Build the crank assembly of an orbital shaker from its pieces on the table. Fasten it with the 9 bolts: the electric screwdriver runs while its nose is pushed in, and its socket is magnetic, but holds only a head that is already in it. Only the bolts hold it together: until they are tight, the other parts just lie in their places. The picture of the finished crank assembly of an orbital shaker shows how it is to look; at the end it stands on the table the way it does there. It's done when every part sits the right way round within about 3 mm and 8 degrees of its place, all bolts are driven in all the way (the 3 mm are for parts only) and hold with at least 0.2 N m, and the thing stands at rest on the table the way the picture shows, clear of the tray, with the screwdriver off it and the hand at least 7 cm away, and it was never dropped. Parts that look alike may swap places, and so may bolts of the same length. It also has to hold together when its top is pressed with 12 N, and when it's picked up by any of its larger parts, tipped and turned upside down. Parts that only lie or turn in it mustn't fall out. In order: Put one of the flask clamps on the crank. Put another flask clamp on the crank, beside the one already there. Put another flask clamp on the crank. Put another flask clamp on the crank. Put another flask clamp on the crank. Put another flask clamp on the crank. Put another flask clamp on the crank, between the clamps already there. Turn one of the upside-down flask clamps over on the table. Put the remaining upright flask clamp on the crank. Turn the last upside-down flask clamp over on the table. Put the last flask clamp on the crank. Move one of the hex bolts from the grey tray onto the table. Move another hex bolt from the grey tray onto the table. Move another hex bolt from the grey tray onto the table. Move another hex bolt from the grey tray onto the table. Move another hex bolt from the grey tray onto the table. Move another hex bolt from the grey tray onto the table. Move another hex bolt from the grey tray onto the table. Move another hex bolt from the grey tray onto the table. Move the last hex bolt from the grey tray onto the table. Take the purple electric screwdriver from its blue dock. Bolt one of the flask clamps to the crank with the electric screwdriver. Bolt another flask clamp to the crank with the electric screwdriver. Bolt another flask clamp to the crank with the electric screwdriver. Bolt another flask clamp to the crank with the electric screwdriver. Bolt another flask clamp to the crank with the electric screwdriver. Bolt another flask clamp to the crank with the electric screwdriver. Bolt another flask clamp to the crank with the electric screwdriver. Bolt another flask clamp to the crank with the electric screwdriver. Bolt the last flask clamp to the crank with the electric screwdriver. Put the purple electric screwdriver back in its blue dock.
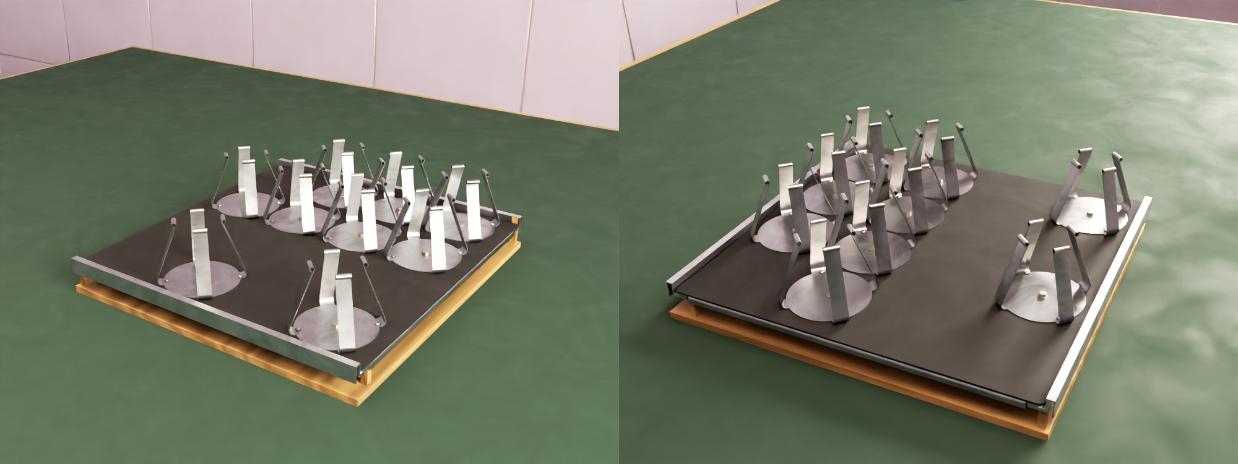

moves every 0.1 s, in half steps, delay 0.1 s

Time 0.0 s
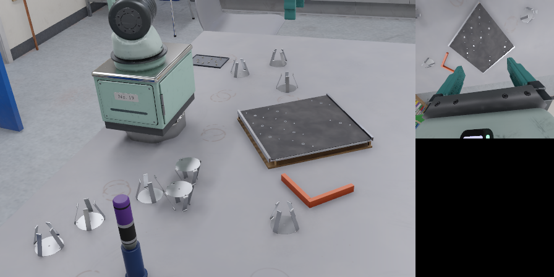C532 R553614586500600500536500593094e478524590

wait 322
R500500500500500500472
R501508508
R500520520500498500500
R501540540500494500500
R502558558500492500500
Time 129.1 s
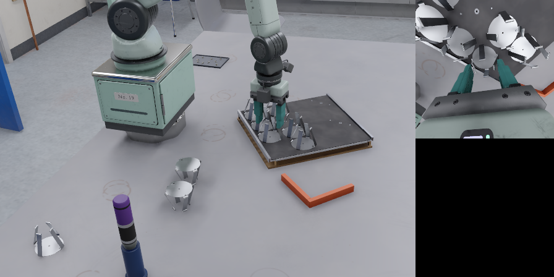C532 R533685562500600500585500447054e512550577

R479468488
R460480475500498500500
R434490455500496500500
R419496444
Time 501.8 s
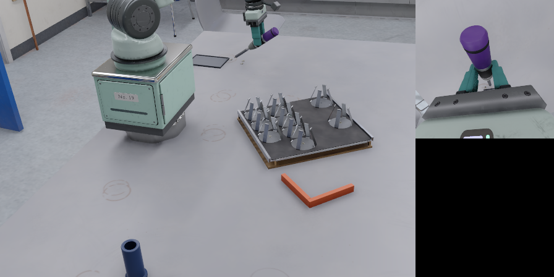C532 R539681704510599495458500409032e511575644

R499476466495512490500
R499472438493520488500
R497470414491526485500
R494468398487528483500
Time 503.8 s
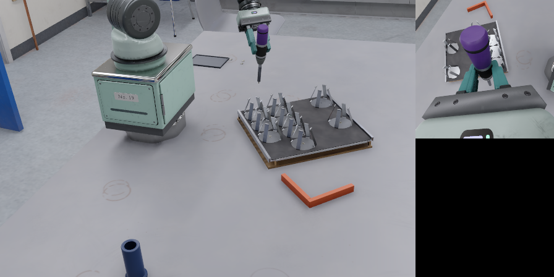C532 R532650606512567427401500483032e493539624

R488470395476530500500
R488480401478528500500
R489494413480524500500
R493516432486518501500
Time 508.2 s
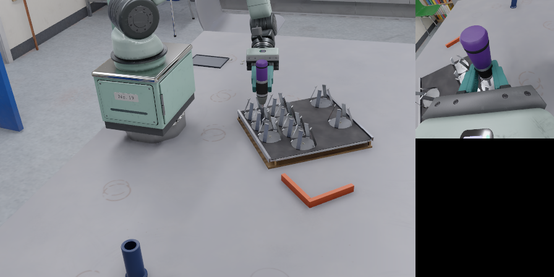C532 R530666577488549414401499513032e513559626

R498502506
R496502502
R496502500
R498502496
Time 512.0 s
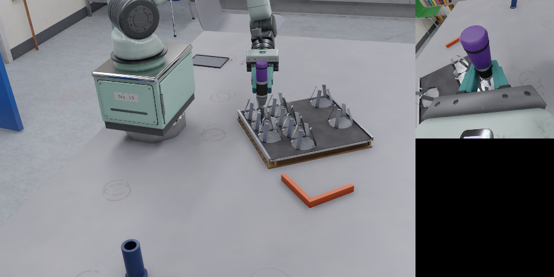C532 R529667578489549413401500512032e513560626

hold
hold
hold
R500506500
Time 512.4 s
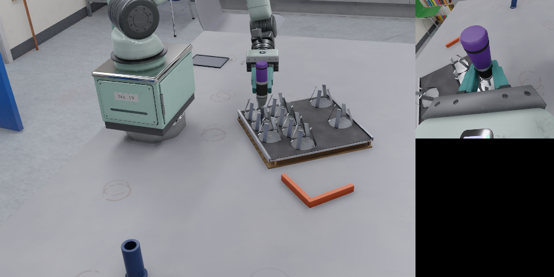C532 R529667578489549413401499512032e513560626

hold
hold
hold
R500506500
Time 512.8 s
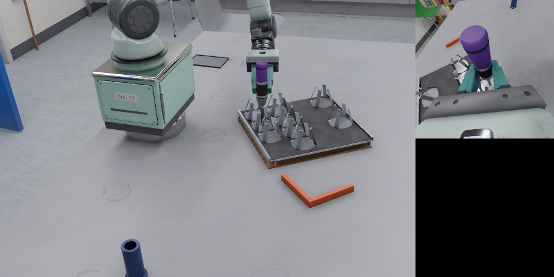C532 R529668578489549413401499512032e513561627

hold
hold
R500504500
hold
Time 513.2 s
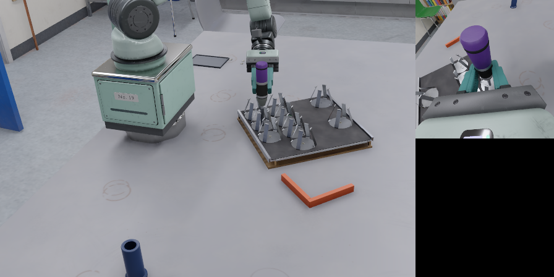C532 R529668578489549413401499512032e513561627

hold
R500506500
hold
hold
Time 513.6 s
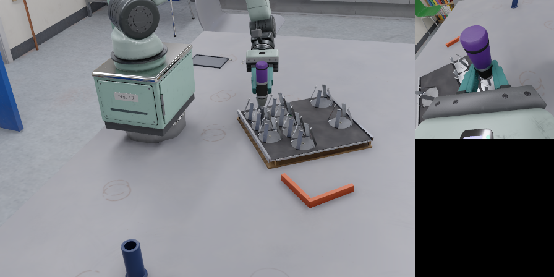C532 R529668578489549413401499512032e513561627

hold
hold
Re503500492
hold
hold
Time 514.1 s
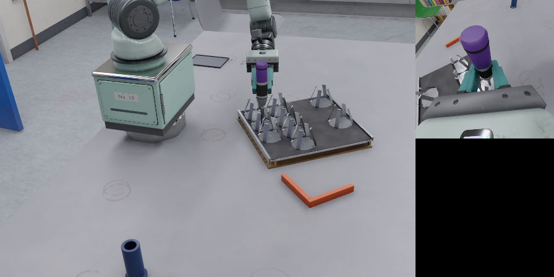C532 R529668578489549413401499512032e514561626

R500502500
R500492500
R500480500
R500468498
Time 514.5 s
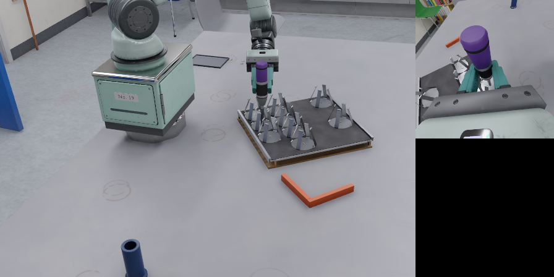C532 R529667578489549413401500512032e513559625

R500458496
R498460496
R498466496
R498480498
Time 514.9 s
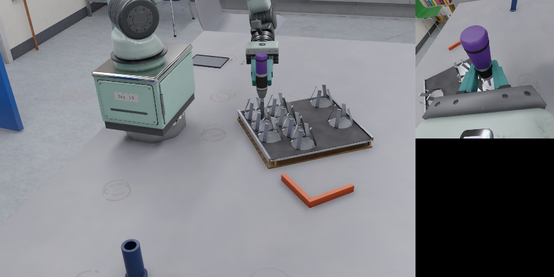C532 R529659577489550414401500512032e509553623

hold
hold
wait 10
R500498500
R500482500
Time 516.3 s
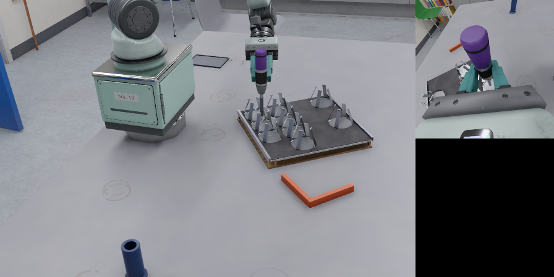C532 R529658577489549414401500512032e508552622

R500464500
R500440500
R500428502
R503434508502498500500
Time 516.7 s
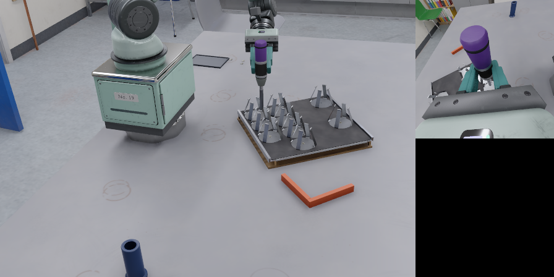C532 R529647577489550414401500512032e502544619

R505454518504494500500
R513484543510486499500
R522510571518478499500
R527530592524472500500
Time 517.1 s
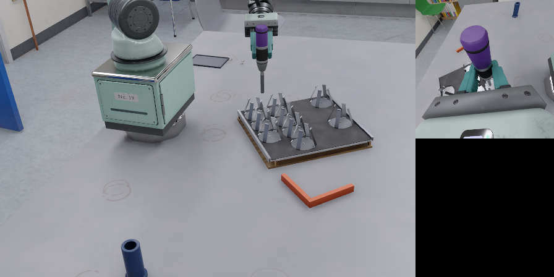C532 R531642583495554416400500506032e497539618

R528538604528468500500
R529542610528466502500
R533542614528466504500
R531542616529466506500
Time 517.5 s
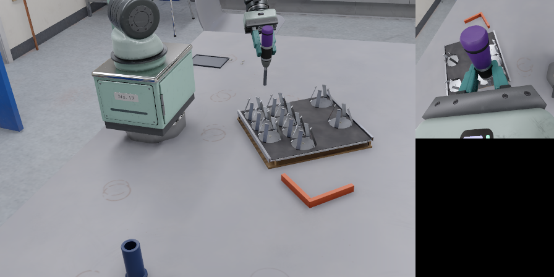C532 R537651607514571431402500480032e496540622

R527542614529466508500
R523542613529466510500
R521542611527466512500
R521542613527466512500
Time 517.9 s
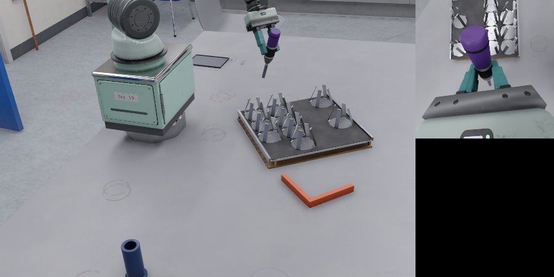C532 R542659627522583448408499460032e497542625

R521540615527466514500
R523538615525466516500
R521538615525466516500
R521540615523466518500
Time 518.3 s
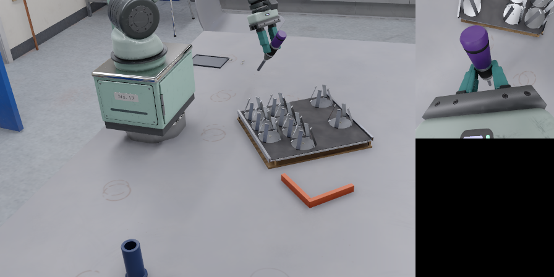C532 R546668654522594472422499437032e505550627

R519540613522466520500
R521538611522466520500
R521536611520466521500
R518536609518468523500
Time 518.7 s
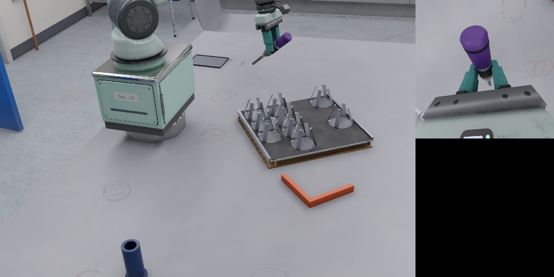C532 R549676674514598488437499422032e512560628

R514540607516468525500
R511542589514472521500
R507542566511478515500
R505538542507486510500
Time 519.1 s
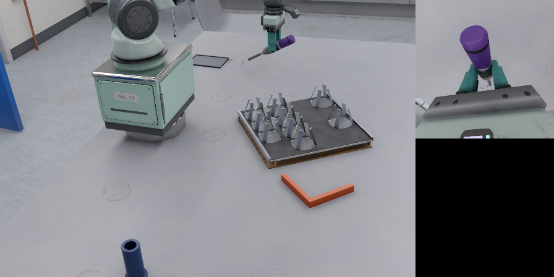C532 R552684694499600500455499410032e521580632

R504532520
R503520508502498502500
hold
hold
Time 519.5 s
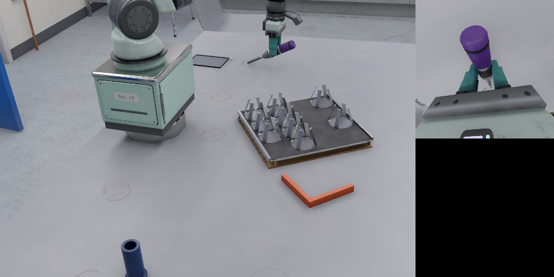C532 R552690698495600502460500408032e522589635

hold
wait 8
R498504498502500504500
R498512498505500510500
R498522498507500515500
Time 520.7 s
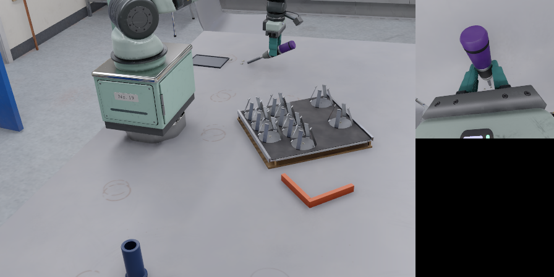C532 R552690698494600503460500409032e523591634

R496524502507500517500
R494520502507502515500
R492512505505502510500
R492506503502500504500
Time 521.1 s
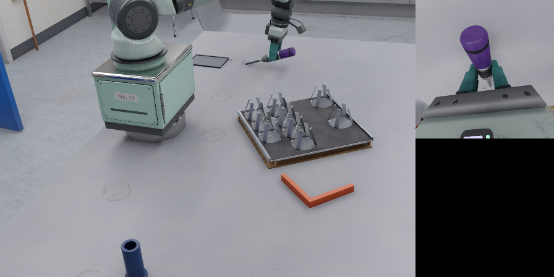C532 R551695698483598508459500409032e526598632

R490502505
hold
hold
hold
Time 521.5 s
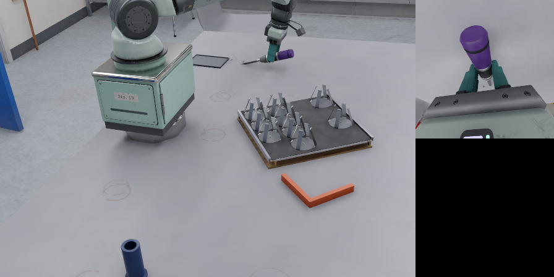C532 R550695699481598509459500409032e526598632

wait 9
R498500500
hold
R494500500
R492500503
R486500505
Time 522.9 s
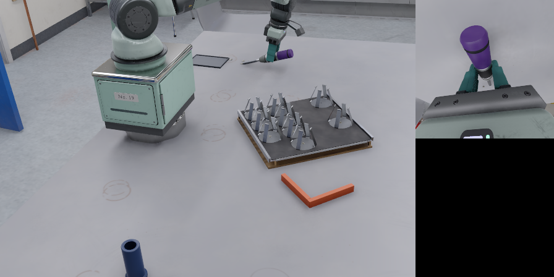C532 R549695699481598509459500409032e526598631

R483498509
R477498510
R477498510
R479498510
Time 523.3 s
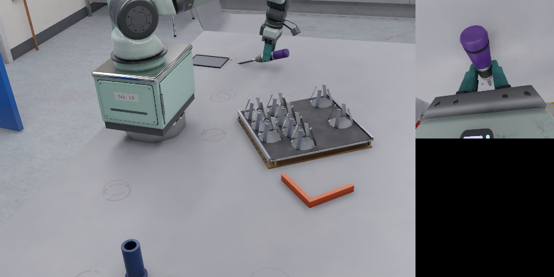C532 R545695701481598509459500409032e525596632

R479498512
R481500510
R479500510
R479500510
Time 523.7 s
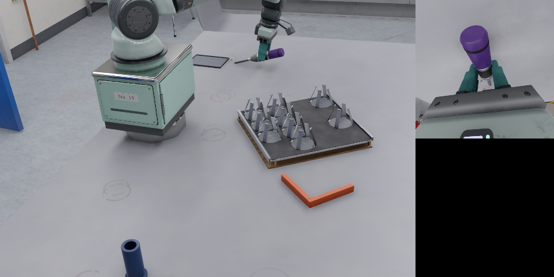C532 R540695703481598509459500409032e524595634

R479498512
R481500510
R481500508
R484500505
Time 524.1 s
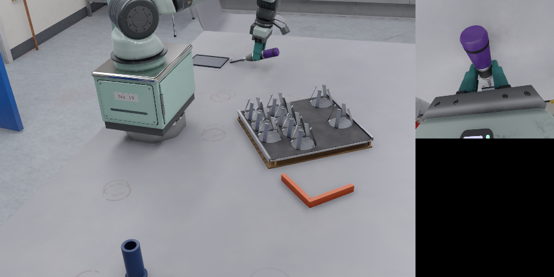C532 R537695705481598509459500409032e523594635

R488498505
hold
hold
hold
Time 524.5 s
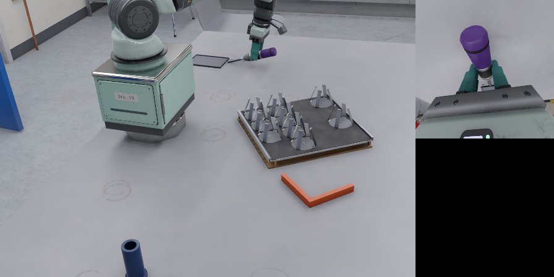C532 R535695705481598509459500409032e522593636

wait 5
R502498500
R506492498498500498500
R512480495495500492500
R514464495493500483500
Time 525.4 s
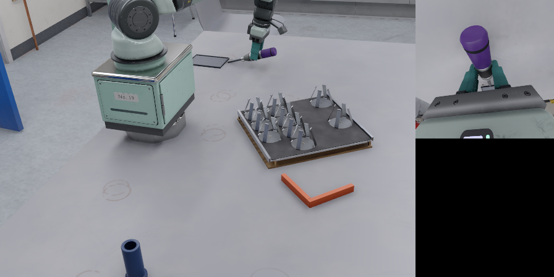C532 R535694705482598508459500409032e522591637

R514454495490500475500
R512444493486500469500
R511444491486500469500
R510454493488500475500
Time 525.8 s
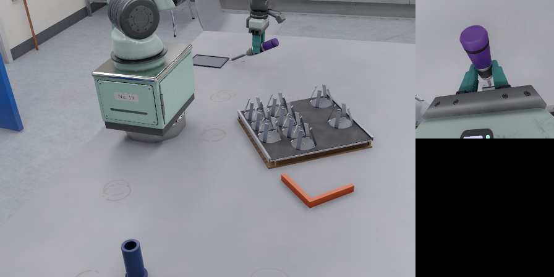C532 R538687704497600501459500409032e517582640

R508472495493500485500
hold
hold
R500498500
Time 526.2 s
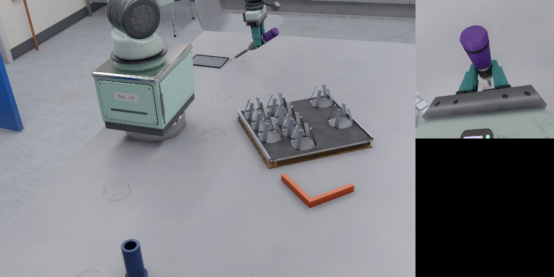C532 R539680703510599496459500409032e512574643

hold
hold
hold
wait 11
R502494498500500498500
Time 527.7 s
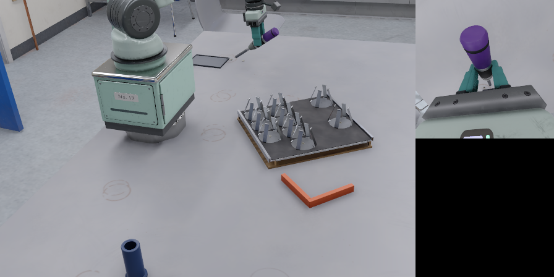C532 R539680703510599496459500409032e512574643

R505486488498502494500
R512476471495502490500
R524470446493504485500
R536464425490506481500
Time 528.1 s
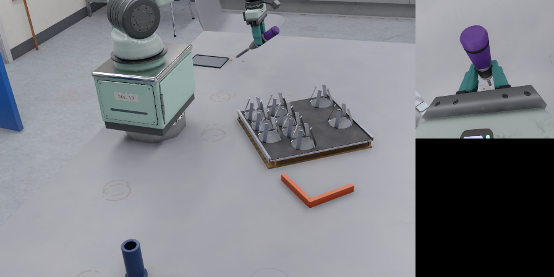C532 R541677699515599494458500409032e510569641

R539462411488506479500
R543460402486506477500
R544460400486508475500
R545460402486508475500
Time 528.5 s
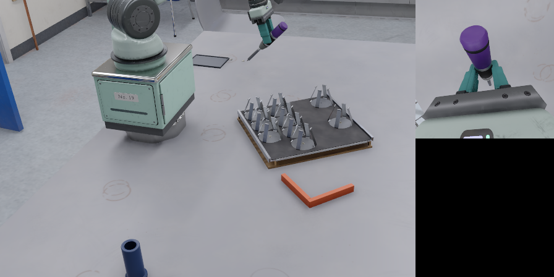C532 R549670681529594485454500411032e505557636

R542462400486506475500
R540462401484506477500
R540460401484508477500
R542458400486508477500e484472479
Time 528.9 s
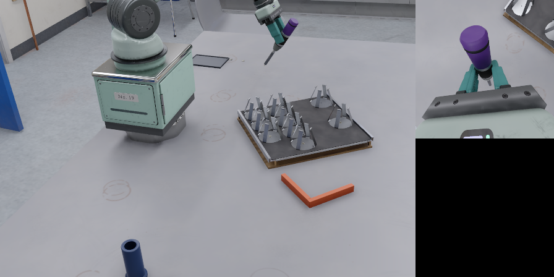C532 R557664663542587476451500413032e501551633

R541458403486506477500
R542456400484508475500
R539458405484508475500
R537462405484506477500
